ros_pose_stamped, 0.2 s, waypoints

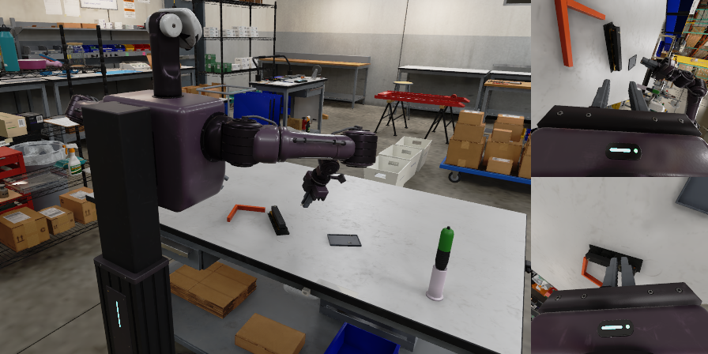R 555 -165 116, 12 44 -89, -57 -70 -42, 6. L 435 137 170, 37 -78 -50, 22 -45 86, 32. Base. Camera -654 -758 719, 79 51 -35, 55 -84 2
right_pose: {position: {x: 0.5555, y: -0.1653, z: 0.1156}, orientation: {x: -0.923, y: 0.306, z: 0.011, w: 0.232}}
right_gripper: {position: 0.0059}
left_pose: {position: {x: 0.4353, y: 0.1368, z: 0.1698}, orientation: {x: 0.845, y: 0.192, z: 0.106, w: 0.488}}
left_gripper: {position: 0.0318}
base: {forward: 0.0000, left: 0.0000, turn_left: 0.000}

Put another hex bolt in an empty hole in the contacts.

right_pose: {position: {x: 0.5533, y: -0.1524, z: 0.1141}, orientation: {x: -0.954, y: 0.158, z: -0.028, w: 0.253}}
right_gripper: {position: 0.0000}
left_pose: {position: {x: 0.4353, y: 0.1368, z: 0.1699}, orientation: {x: 0.845, y: 0.192, z: 0.105, w: 0.488}}
